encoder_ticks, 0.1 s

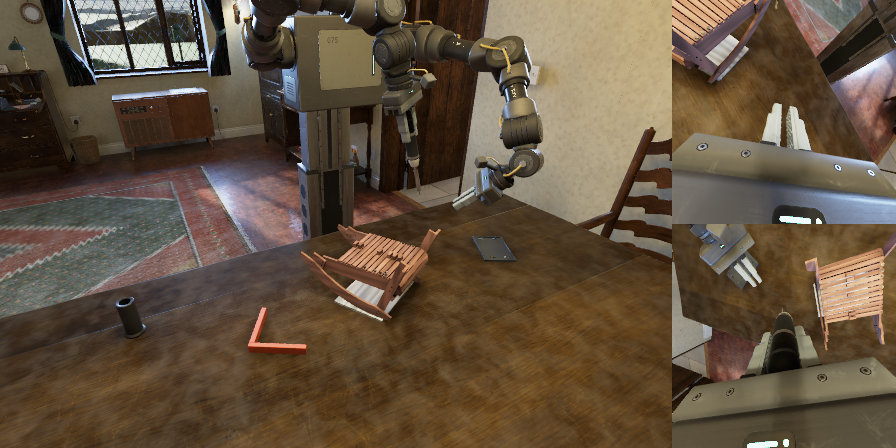R joints 113 11 -106 107 -57 14 -20, 481 -2 406, 4 26 -96, 50 -84 -21, 31. L joints 88 14 -140 60 -32 66 -148, 518 156 195, -55 -47 -69, -77 60 21, 9. Torso joints 871. Base. Camera 1287 -552 657, -81 34 -47, 40 92 -2
3333,2174,839,3261,1400,2210,1817,31,3047,2208,459,2731,1683,2803,359,9,871,0,0,2048

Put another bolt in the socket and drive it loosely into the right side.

3350,2139,791,3184,1345,2272,1755,0,3064,2226,430,2785,1669,2619,360,10,869,0,0,2048
